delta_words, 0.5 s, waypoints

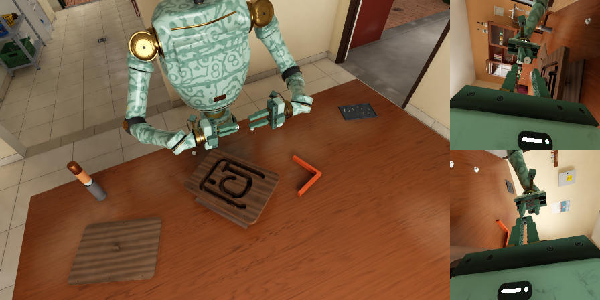R -39 627 654, 93 11 36, 11 -99 3, 9. L 30 625 674, -93 0 -37, -1 100 0, 30. Base. Camera 840, -9 75 65, 99 11 0

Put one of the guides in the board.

R right 22 up 3 away 7 tipaway 2 tipright 6 close 1 L away 1 tipright 1 B500500500
